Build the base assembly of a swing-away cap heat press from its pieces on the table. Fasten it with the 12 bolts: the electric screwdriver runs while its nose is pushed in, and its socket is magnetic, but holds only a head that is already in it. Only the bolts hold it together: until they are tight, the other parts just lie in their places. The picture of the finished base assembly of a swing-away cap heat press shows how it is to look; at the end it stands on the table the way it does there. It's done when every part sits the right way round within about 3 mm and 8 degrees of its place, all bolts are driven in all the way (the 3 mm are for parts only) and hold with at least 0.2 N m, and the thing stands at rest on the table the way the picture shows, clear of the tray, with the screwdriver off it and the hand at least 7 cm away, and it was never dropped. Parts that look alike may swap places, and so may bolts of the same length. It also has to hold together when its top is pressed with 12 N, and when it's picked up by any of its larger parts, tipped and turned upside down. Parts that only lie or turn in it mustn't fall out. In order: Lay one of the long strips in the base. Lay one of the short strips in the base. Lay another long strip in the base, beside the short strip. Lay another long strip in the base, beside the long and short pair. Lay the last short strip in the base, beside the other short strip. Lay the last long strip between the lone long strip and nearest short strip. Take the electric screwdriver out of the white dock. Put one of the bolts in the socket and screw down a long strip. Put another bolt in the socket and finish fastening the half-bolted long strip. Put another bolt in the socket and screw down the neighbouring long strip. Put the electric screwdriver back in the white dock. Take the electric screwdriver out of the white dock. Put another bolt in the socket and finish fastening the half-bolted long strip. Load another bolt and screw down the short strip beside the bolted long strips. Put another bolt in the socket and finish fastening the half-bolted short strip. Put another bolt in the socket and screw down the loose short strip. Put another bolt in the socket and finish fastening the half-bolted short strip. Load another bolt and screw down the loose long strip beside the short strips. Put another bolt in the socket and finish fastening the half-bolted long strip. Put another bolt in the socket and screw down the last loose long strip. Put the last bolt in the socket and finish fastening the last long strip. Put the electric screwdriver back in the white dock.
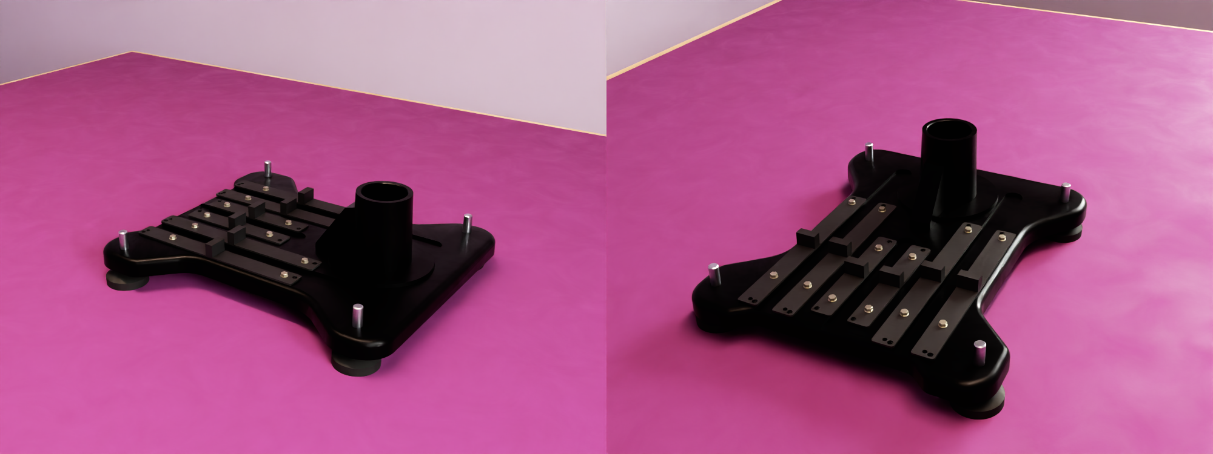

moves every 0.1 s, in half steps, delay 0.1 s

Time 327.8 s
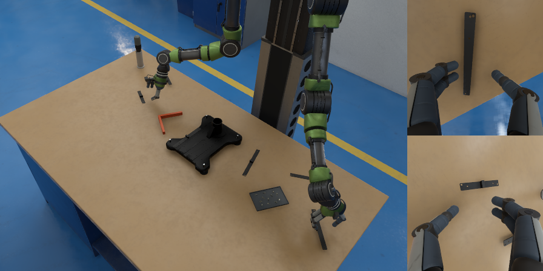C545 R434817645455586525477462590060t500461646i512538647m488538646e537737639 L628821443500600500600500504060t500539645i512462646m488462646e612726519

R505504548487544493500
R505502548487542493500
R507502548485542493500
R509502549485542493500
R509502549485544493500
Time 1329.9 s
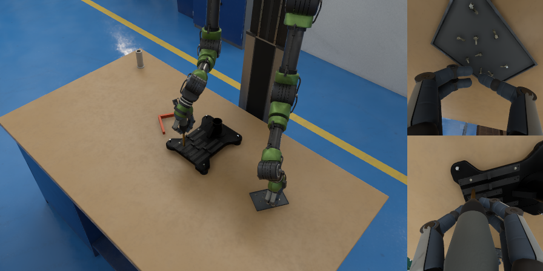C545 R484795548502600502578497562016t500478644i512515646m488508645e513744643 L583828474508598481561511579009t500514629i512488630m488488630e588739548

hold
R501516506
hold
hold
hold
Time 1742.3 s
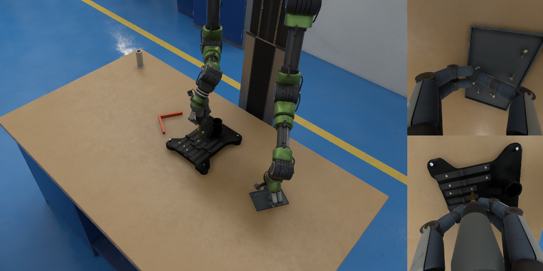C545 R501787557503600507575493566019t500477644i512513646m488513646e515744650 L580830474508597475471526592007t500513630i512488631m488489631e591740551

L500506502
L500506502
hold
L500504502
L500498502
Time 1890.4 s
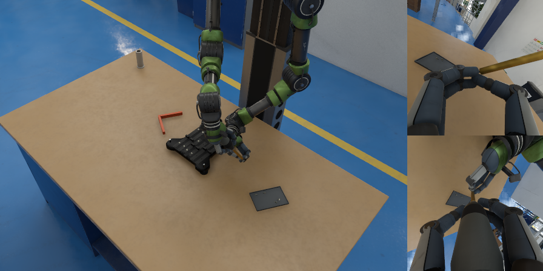C545 R532768500552583522542453578019t500477644i512513646m488513647e513717588 L548797504535517408420453462000t500503628i512497630m488497630e608744583

R501500506498498502500
R501500506494492499500
R499500504494490499500
hold
R499498504
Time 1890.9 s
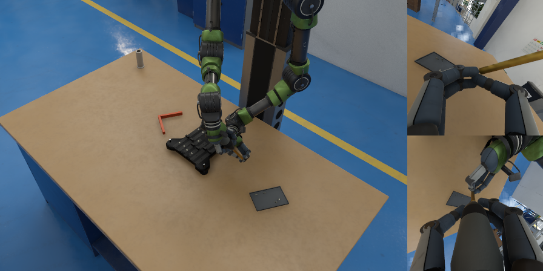C545 R532768500552583522541454578019t500477644i512513646m488513647e513718589 L548797504535516408420453462000t500503628i512497630m488497630e608744583

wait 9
Lm500503499
Lt500499499i500502499m500502499
Lt500499500i500501499m500501499
Lt500500501i500501500m500501500
Lt500501501
Li500501500m500501500
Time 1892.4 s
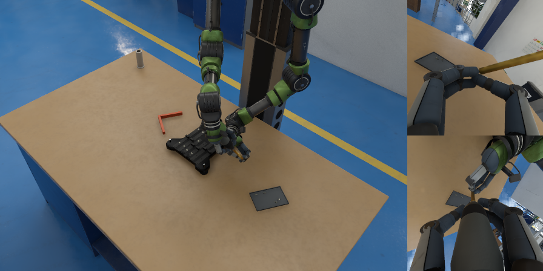C545 R532768500552583522540454579019t500477644i512513646m488513647e513718589 L548797504535516408420453462000t500503628i512497630m488496630e608744583

Li500500499m500501500
Lt500501501
hold
hold
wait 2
Lt500502501
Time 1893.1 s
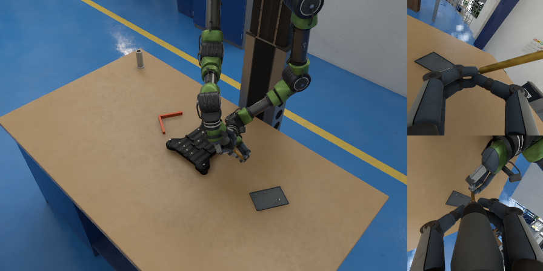C545 R532768500552583522540454579019t500477644i512513646m488513647e513718589 L547797504535516408420453462000t500503628i512496631m488496631e608744583

R499498504
R497496504
R497494504 Li500501500
R496490501 Lt500501501
R494488501
R494486501
R492484500 Lm500500499
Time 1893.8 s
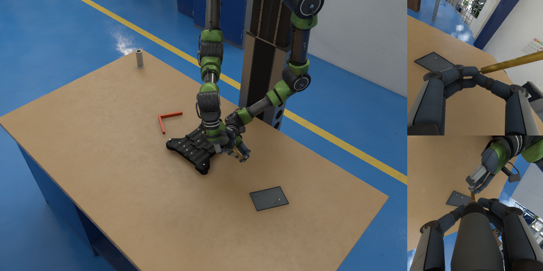C545 R531767500552583522540454579019t500477644i512513646m488513647e513718589 L547796504535516408420453462000t500504629i512496631m488496631e608744583

R492482500 L502500502
R492484500
hold
hold
hold
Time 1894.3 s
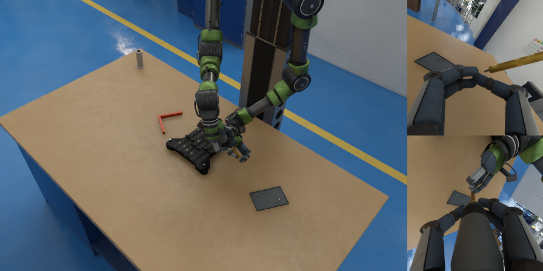C545 R530765500551583522541454579019t500477644i512513646m488513647e512717588 L548797504535517408420453462000t500504629i512496631m488496631e608744583

hold
hold
hold
hold
hold
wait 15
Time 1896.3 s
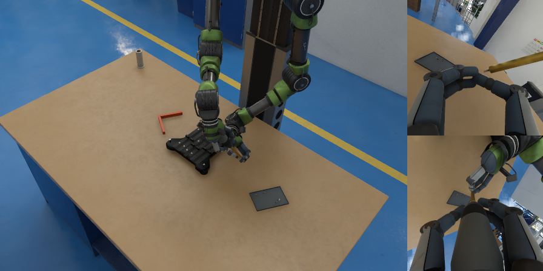C545 R530765500551583522541454579019t500477644i512513646m488513647e512717588 L548797504535517408420453462000t500504629i512496631m488496631e608744583

hold
hold
hold
hold
hold
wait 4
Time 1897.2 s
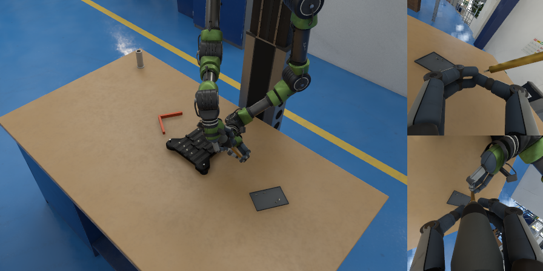C545 R530765500551583522541454579019t500477644i512513646m488513647e512717588 L548797504535517408420453462000t500504629i512496631m488496631e608744583

hold
hold
hold
hold
hold
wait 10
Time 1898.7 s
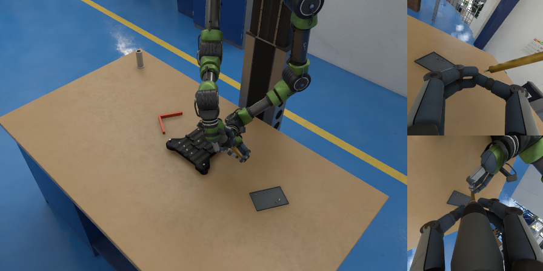C545 R530765500551583522541454579019t500477644i512513646m488513647e512717588 L548797504535517408420453462000t500504629i512496631m488496631e608744583

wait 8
Rt500523490
hold
hold
hold
hold
hold
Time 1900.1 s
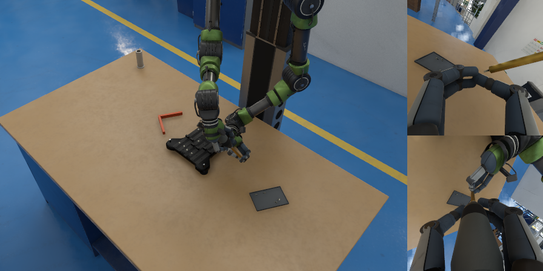C545 R530765500551583522541454579019t500477644i512513646m488513647e512717588 L548797504535517408420453462000t500504629i512496631m488496631e608744583

hold
hold
hold
R496490501 L505508507
R491486502 L510518512504502503500
R487484506498500502500 L516530521509506504500
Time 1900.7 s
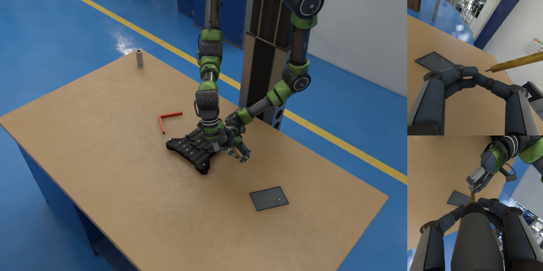C545 R529765500551583522541454579019t500477644i512513646m488513647e512717588 L548797504535517408420453462000t500504629i512496631m488496631e608744583

R486488510 L521540530517512507500
R484498519497500504500 L525544539522514510500t500502500i500498500m500499500
R480504529495500505500 L526544544528516513500t500505500i500495500m500496500
R473514544492500509500 L528540546532514516500t500507501i500493500m500494500
R469520555492500511500 L530536544533510517500t500507501i500493500m500494500
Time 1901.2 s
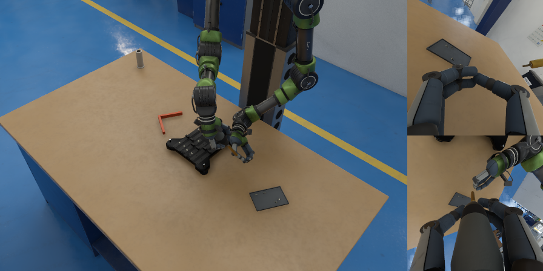C545 R526764503549585520542457580019t500477644i512513646m488513647e511720591 L553807511524533409420454462000t500507629i512494631m488494631e616742584

R467524567490500510500 L528526536533504519500t500504500
R467526575490500512500 L523518527531496518500i500498500
R467528579488502512500 L518504512527486519500
R466526581488502512500 L515494497523478519500
R467524579486504510500 L512488482519472518500
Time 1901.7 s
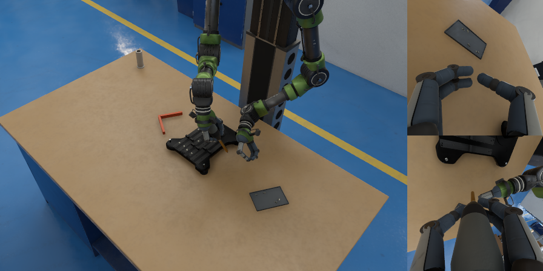C545 R518771517541590512546468583019t500477644i512513646m488513647e511732607 L558812517519557420428453449006t500512629i512489631m488489631e628739586

R469522576486504510500 L512486472517470516500
R472520572486504510500 L513486464517470516500
R475516567488504510500 L514488460517470516500
R480516561490502512500 L518496461517472517500
R483516558491502515500 L520504461519474520500
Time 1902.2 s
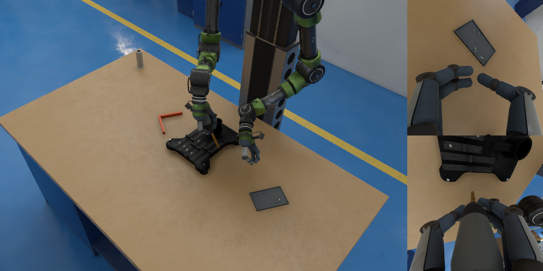C545 R512776533535594501550480584019t500477644i512513646m488513647e511741628 L561810510528570435448454428007t500512629i512489631m488489631e624739592

R488516553497502516500 L523510464518478524500
R488514551501502518500 L525512466519480526500
R491512545504500521500 L526510470517482526500
R494510544506500523500 L526508472516482525500
R495508538506500522500 L526504472514482525500
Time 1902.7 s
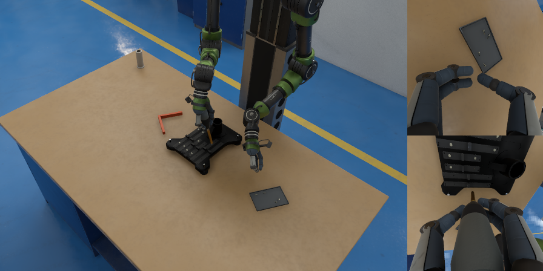C545 R508780544522598500553488584019t500477644i512513646m488513647e513744642 L566813502523584451469458415007t500512629i512489631m488489631e618740598

R495508536508500522500 L524500470514480525500
R494508529508502520500 L523502466514478523500
R495508528506502520500 L522510459515474519500
R496510522505502515500 L521518453517472517500
R499514516504500513500 L518524448519472516500
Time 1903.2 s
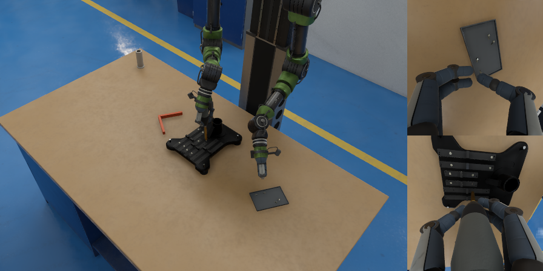C545 R507782551506600505555493583019t500477644i512513646m488513647e515744646 L571815495515592464491465407007t500512629i512489631m488489631e610741600

R500518510 L517528442519472516500
R500524508501500504500 L517530440521472516500
R499524506502500502500 L518528438521472516500
R499522504 L518526438521474516500
R502512502 L517524444517478516500
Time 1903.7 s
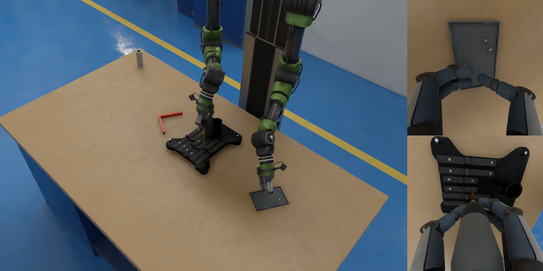C545 R506787552501600507556494583019t500477644i512513646m488513647e515744648 L575822482509598482516481403007t500512629i512489631m488489631e599744587

L515522454514482513500
L512520472509488508500
L507518485505492505500
L503512496
hold
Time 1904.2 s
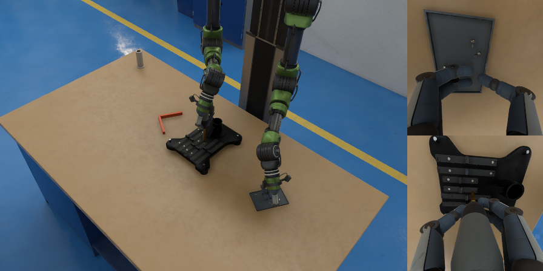C545 R506789552501600507556494583019t500477644i512513646m488513647e515744649 L577828474502600492527491404007t500512629i512489631m488489631e594744574

hold
hold
hold
hold
hold
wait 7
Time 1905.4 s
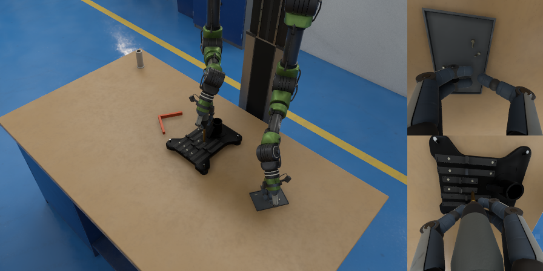C545 R506789552501600507556494583019t500477644i512513646m488513647e515744649 L577828474502600492528491404007t500512629i512489631m488489631e594744573

hold
hold
hold
hold
hold
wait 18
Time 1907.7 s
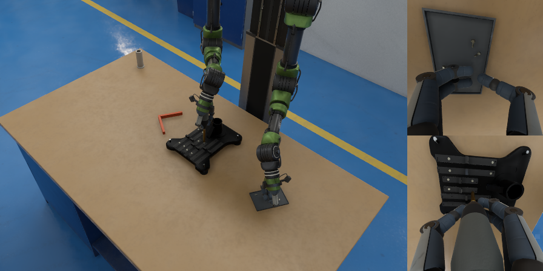C545 R506789552501600507556494583019t500477644i512513646m488513647e515744649 L577828474502600492528491404007t500512629i512489631m488489631e594744573

hold
hold
hold
hold
hold
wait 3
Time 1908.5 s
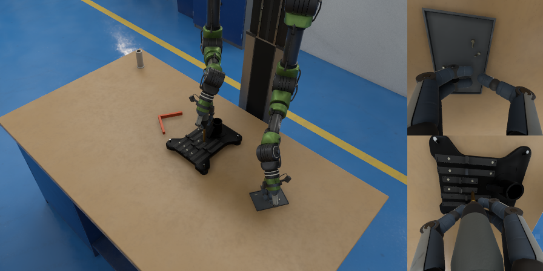C545 R506789552501600507556494583019t500477644i512513646m488513647e515744649 L577828474502600492528491404007t500512629i512489631m488489631e594744573

hold
hold
hold
hold
hold
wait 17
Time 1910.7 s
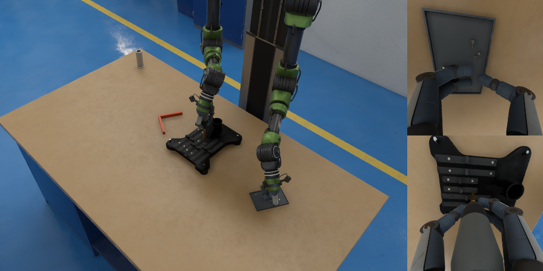C545 R506789552501600507556494583019t500477644i512513646m488513647e515744649 L577828474502600492528491404007t500512629i512489631m488489631e594744573

hold
hold
hold
hold
hold
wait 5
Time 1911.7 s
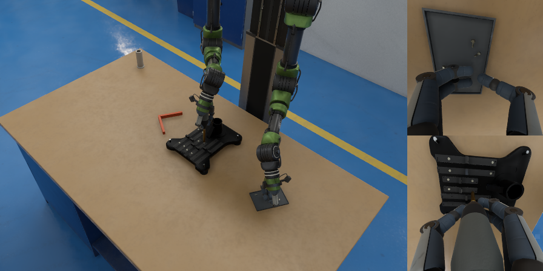C545 R506789552501600507556494583019t500477644i512513646m488513647e515744649 L577828474502600492528491404007t500512629i512489631m488489631e594744573

hold
hold
hold
hold
hold
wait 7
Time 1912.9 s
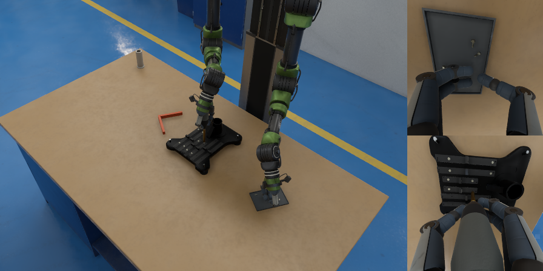C545 R506789552501600507556494583019t500477644i512513646m488513647e515744649 L577828474502600492528491404007t500512629i512489631m488489631e594744573

hold
hold
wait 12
R499498504
R495502505
R493504507
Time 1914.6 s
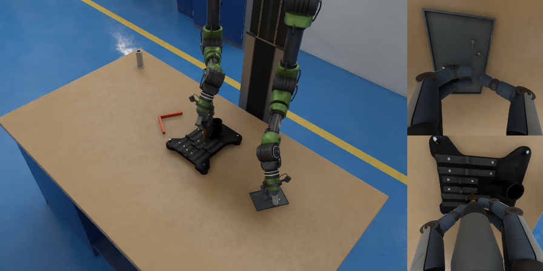C545 R506789552501600507556494583019t500477644i512513646m488513647e515744649 L577828474502600492528491404007t500512629i512489631m488489631e594744573

R495506505
R497506504
R500504502
R502502502
R502502502
